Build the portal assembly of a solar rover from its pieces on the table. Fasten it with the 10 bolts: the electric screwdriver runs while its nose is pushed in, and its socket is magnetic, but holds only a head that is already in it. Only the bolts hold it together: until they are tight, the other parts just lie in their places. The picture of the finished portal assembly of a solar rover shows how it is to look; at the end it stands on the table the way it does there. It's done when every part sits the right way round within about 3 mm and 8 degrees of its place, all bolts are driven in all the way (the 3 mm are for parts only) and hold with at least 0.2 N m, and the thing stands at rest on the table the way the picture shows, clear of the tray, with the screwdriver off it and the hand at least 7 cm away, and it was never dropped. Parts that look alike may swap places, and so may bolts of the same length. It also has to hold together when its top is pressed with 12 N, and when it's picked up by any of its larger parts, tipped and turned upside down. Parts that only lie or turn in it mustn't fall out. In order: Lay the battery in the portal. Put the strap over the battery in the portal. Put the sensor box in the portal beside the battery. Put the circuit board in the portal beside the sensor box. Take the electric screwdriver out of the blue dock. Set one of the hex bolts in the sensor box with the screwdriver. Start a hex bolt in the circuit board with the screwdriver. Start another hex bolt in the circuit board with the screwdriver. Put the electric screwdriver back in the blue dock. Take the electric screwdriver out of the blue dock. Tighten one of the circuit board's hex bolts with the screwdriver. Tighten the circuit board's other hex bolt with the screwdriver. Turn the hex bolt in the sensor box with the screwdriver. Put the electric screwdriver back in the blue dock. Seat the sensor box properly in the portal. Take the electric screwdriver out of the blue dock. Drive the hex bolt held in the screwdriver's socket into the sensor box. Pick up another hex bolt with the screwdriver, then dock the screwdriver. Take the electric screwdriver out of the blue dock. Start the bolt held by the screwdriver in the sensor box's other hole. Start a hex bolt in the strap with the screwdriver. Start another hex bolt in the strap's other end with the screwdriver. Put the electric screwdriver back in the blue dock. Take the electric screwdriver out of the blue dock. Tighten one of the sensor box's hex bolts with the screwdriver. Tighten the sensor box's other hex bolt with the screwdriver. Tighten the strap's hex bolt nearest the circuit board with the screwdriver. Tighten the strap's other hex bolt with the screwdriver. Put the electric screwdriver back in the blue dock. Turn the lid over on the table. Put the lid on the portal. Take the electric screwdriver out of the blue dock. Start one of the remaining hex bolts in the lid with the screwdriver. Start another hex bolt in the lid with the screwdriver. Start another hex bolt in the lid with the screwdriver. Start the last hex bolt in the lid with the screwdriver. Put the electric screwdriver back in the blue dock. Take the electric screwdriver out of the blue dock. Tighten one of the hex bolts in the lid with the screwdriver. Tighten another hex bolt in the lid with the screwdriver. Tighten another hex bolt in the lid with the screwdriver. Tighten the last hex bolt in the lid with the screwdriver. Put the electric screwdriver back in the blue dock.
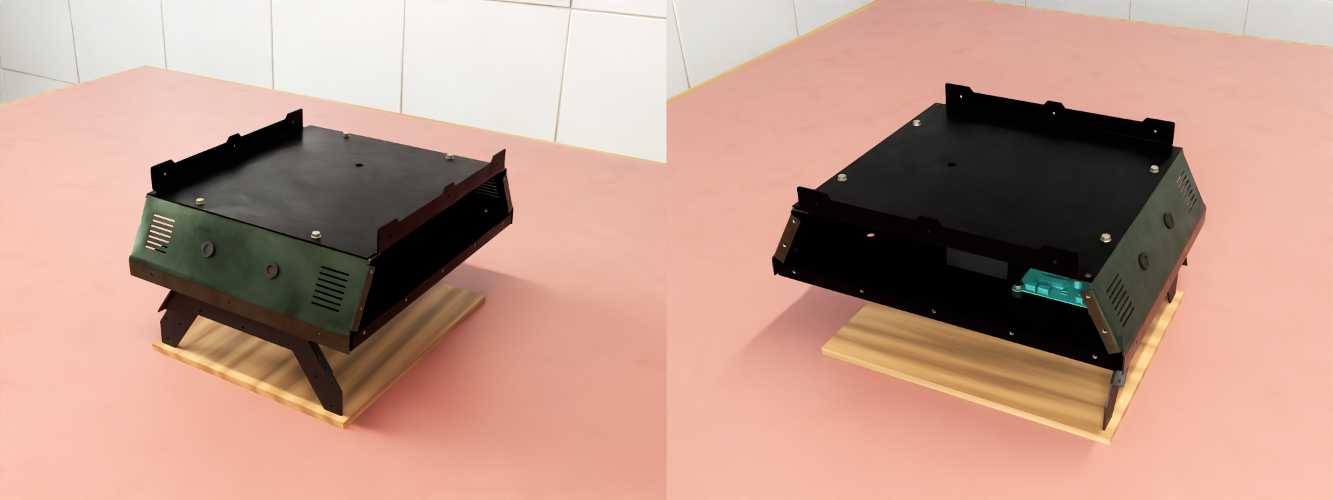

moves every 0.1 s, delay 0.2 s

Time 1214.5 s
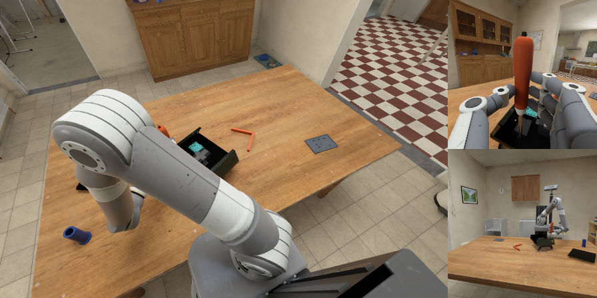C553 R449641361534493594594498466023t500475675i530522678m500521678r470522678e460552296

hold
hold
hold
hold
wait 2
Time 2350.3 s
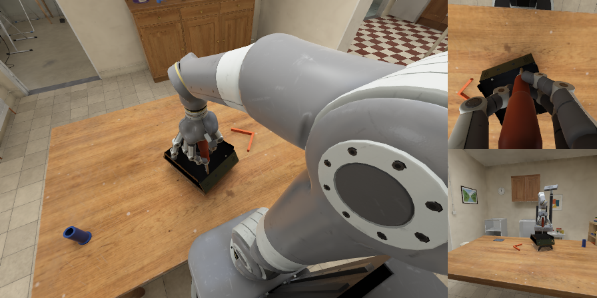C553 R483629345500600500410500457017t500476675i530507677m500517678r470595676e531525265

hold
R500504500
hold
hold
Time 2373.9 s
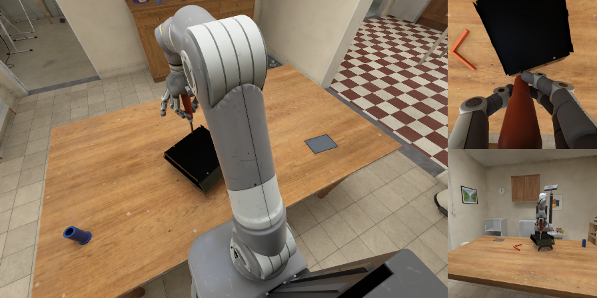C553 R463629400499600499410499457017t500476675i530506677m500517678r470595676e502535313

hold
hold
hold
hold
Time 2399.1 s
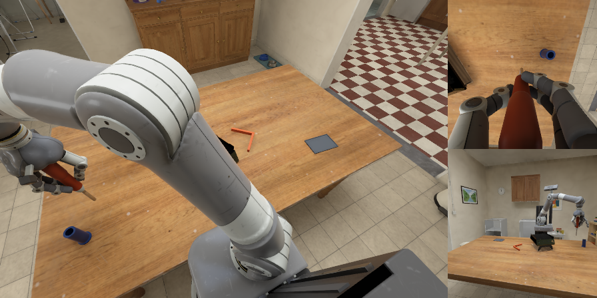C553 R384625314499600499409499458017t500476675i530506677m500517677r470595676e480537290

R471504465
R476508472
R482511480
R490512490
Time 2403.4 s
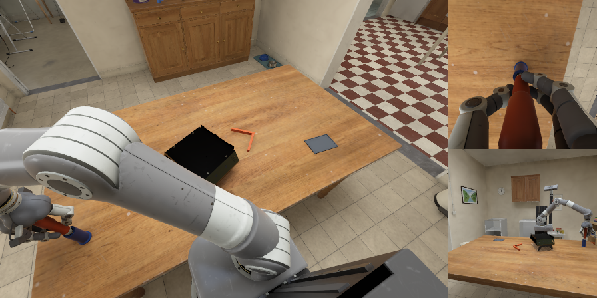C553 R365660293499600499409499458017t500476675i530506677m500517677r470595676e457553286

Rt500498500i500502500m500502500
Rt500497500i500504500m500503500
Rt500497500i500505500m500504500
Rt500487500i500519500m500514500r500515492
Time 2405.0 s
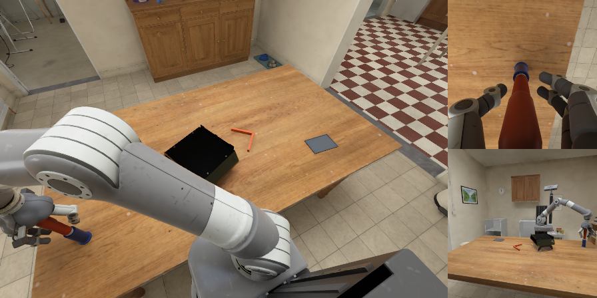C553 R365661293499600499409498458058t500458676i530540678m500539678r470624657e457553286

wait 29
R500497500
R500490500
R500480500
R500468500
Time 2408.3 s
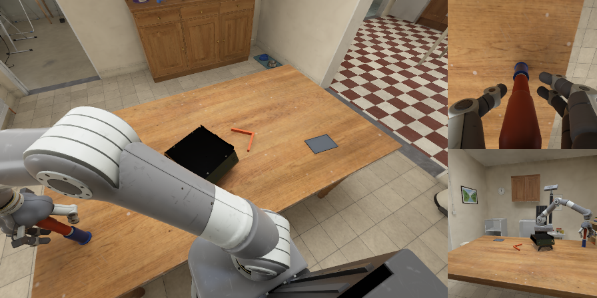C553 R365660293499600499409498458058t500458676i530540678m500539678r470625657e457553286

R499460501
R499457499
R500459498
R499461498
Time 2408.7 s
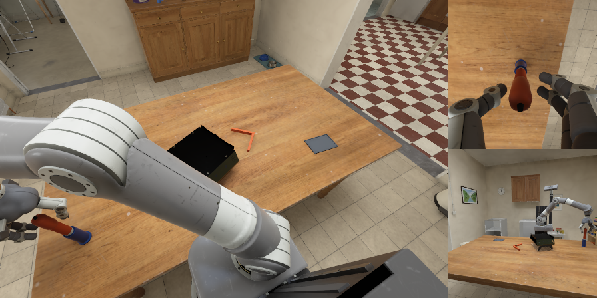C553 R365645293498600499410498458058t500458676i530540678m500539678r470625657e460549285

R499468500
R500478500
R501487500
R501494500
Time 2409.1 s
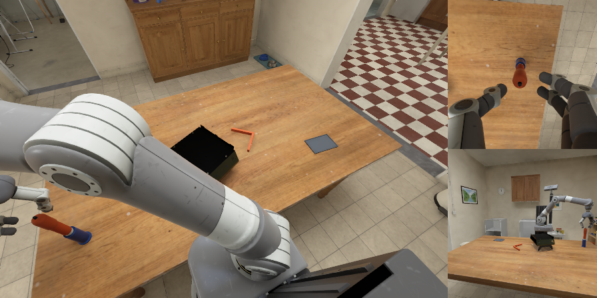C553 R365630293498600499409498458058t500458676i530540678m500539678r470625656e463547284

hold
hold
hold
hold
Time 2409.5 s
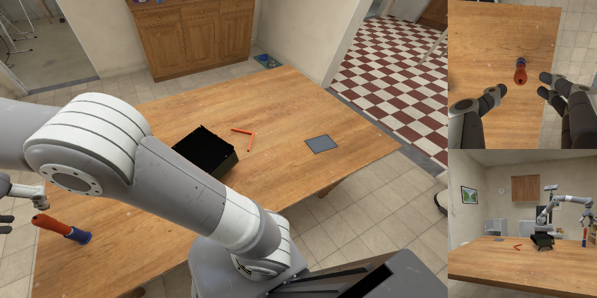C553 R365627293499600499410498457058t500458676i530540678m500539678r470625656e464546284

hold
hold
hold
hold
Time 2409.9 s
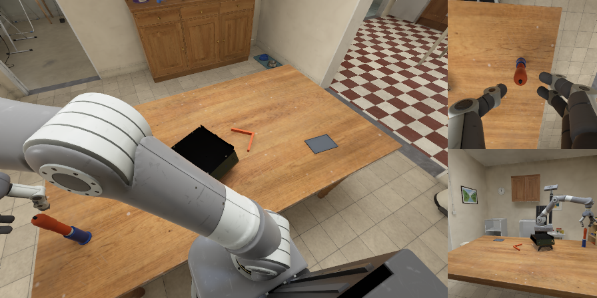C553 R365627293499600499409498458058t500458676i530540678m500539678r470625656e464546284

hold
hold
hold
hold
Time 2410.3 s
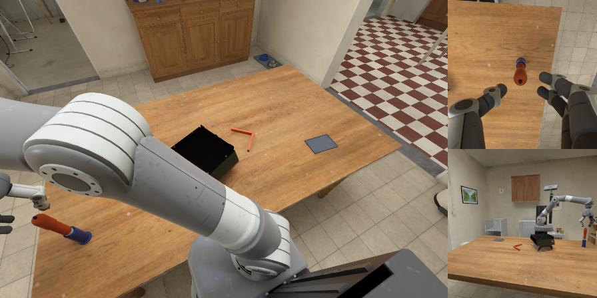C553 R365627293499600499409498458058t500458676i530540678m500539678r470625656e464546284

done
